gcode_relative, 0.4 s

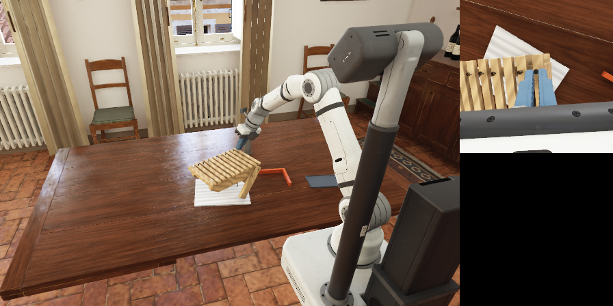R 671 199 185, 21 36 -91, 38 -89 -26, 6. Base. Camera -505 575 874, 83 -23 -50, -27 -96 0

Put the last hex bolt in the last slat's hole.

G91 G1 X-0.4 Y-0.1 Z-1.6 A0.0 B0.0 C0.0 S20.9
